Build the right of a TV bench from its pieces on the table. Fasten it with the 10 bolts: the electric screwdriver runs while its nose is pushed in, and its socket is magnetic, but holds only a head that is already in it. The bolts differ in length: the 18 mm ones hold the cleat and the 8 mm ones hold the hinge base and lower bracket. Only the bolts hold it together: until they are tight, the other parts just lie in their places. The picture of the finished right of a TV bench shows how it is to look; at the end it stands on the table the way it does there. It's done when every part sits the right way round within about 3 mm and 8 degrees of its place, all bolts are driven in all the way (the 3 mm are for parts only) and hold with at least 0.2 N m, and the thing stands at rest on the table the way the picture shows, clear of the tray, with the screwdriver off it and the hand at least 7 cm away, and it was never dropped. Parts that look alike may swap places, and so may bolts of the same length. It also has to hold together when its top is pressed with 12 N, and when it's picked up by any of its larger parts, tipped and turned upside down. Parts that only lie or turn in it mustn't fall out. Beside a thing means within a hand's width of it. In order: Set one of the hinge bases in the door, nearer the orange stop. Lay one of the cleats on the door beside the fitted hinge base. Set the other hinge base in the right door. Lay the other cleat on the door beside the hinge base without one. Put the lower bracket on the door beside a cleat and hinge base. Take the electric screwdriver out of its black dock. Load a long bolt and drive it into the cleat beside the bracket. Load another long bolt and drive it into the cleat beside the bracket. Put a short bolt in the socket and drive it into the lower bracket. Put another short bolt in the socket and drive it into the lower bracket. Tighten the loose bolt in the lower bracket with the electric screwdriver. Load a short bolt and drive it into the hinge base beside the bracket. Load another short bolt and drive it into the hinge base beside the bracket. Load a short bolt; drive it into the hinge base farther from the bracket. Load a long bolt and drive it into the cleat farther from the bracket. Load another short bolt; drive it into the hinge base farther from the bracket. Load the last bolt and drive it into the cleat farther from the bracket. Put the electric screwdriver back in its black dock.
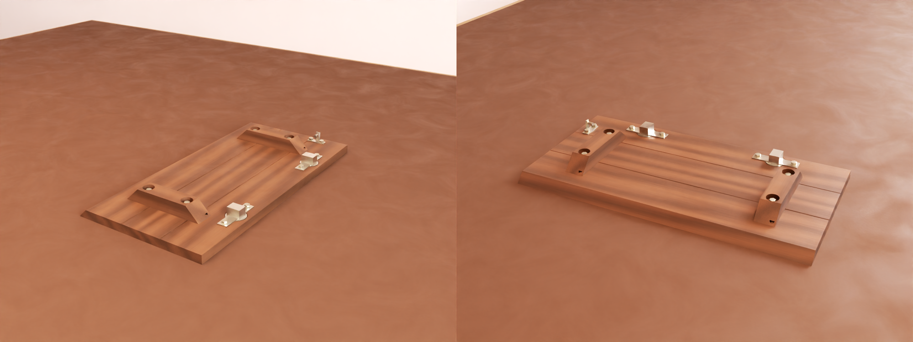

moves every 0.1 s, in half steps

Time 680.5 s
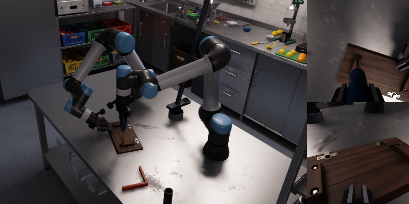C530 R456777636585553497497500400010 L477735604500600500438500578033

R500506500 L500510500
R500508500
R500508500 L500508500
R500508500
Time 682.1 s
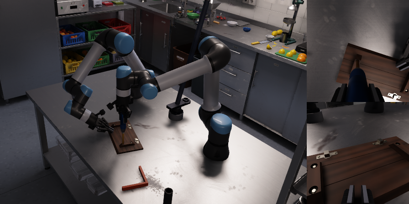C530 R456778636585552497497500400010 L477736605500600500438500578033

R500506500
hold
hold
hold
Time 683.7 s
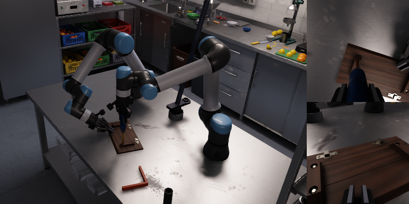C530 R456778636585552497497500400010 L477737604500600500438500578033

hold
hold
hold
L500510500
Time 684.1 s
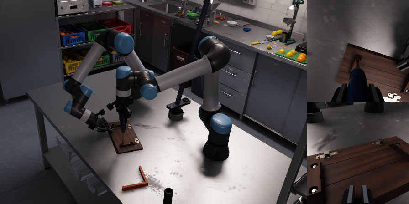C530 R456778636585552497497500400010 L477737604500600500438500578033

hold
hold
hold
hold
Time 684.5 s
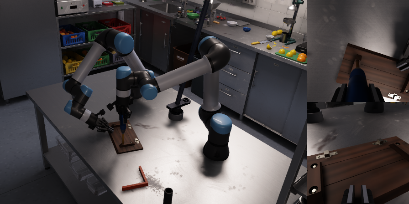C530 R456778636585552497497500400010 L477737604500600500438500578033

hold
L500510500
hold
hold
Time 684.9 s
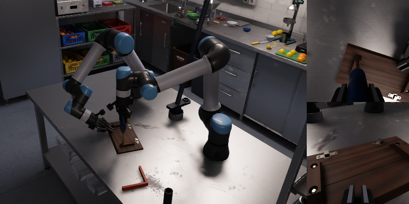C530 R456778636585552497497500400010 L477737604500600500438500578033

hold
hold
hold
L500510500
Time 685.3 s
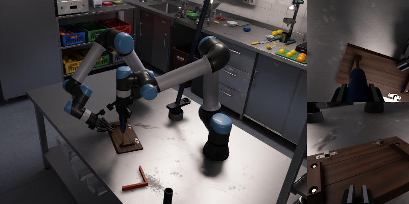C530 R456778636585552497497500400010 L477737604500600500438500578033

hold
hold
hold
hold
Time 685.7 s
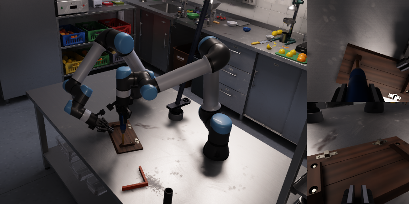C530 R456778636585552497497500400010 L477737604500600500438500578033

hold
hold
hold
L500510500
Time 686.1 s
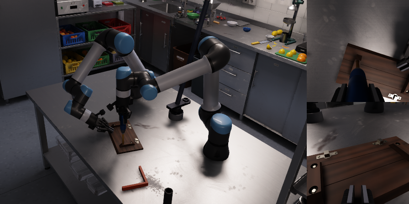C530 R456778636585552497497500400010 L477737604500600500438500578033

hold
hold
hold
hold
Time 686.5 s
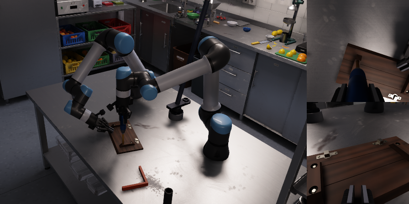C530 R456778636585552497497500400010 L477737604500600500438500578033

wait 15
L500506500
L500500500
L500494500
L500492500
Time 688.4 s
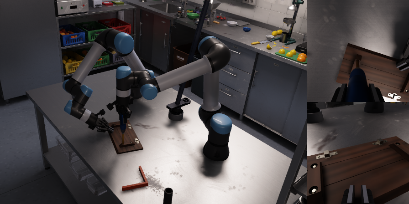C530 R456778636585552497497500400010 L477736604500600500438500578033

L500486500
L498476499
L497474497
L497478497
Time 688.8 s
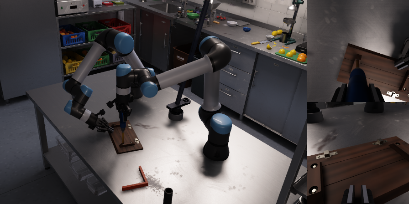C530 R456778636585552497497500400010 L477733604499600500438500578033

L497482497
L498490499
hold
hold
hold
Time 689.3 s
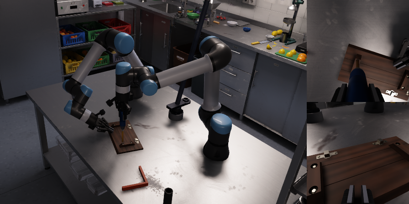C530 R456778636585552497497500400010 L476731604500600500438500578033

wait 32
R500496500 L504496493
R500482503 L510494482
R489468516500500506500 L520490464
R471460533501500511500 L531486445
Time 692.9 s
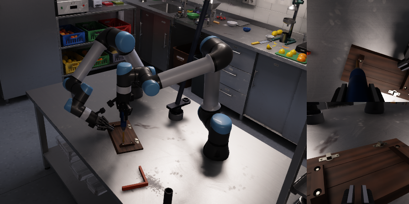C530 R456776637585553497497500400010 L478730601499600500438500578033

R454458550500500516500 L541482427
R445462564500500518520 L547480417
R439464571502500520500 L550478411
R439466571503498521500 L549478413
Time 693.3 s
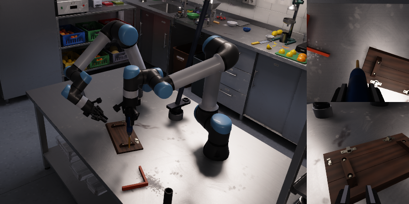C530 R444766651577564496496499400031 L489726582499600501438499578033

R438466573502498523500 L550478411
R439464574502498523500 L549478413
R439464574503498521500 L548478410
R438464573503498521500 L550478408
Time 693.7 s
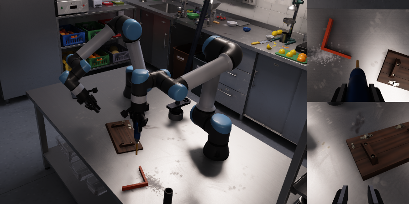C530 R430758667565576497496499400030 L500722563499600501438499578033

R438464573503498521500 L550478411
R439466571502498523500 L548478410
R440466573502500523500 L550478408
R442466574503500521500 L550478408
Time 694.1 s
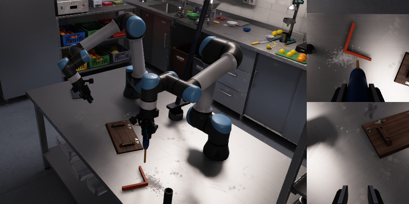C530 R418752681554584497497499400030 L509718546499600501438499578033

R447470565504498520500 L550478411
R453474555503498518500 L551478409500500497500
R466482540502498513500 L550478411
R479488524502500507500 L549478413
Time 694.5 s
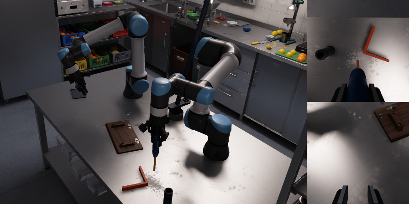C530 R407745695541591498497499400030 L522713524499600501438499578033

R490494512502500504500 L549478413
L550480411
R500500500 L547482414
L543486419
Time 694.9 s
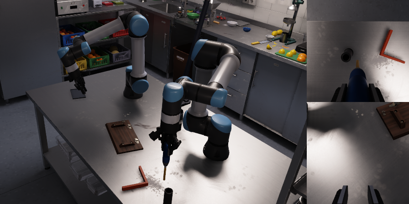C530 R405744696540592498497500400030 L533708505499600501438499578033

L528500445
L512516476
L503516497
hold
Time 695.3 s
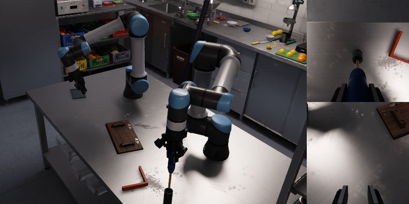C530 R405744696540592499497500400030 L537711497500600501438499578033

hold
hold
L500498500
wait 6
L500504500
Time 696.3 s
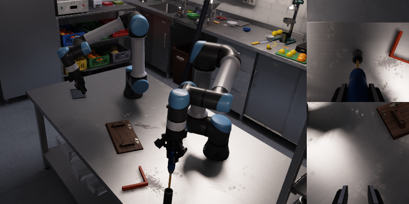C530 R405744696540592499497500400030 L537711497500600501438499578033

L500524500
L500544500
L500550500
L500548500
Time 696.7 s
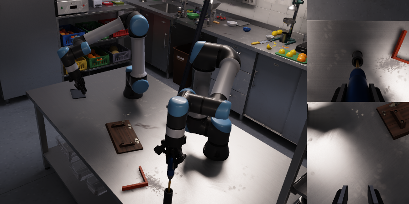C530 R405744696540592499497500400030 L537720497500600501438499578033

L500546500
L499542502
L499540502
L500538500
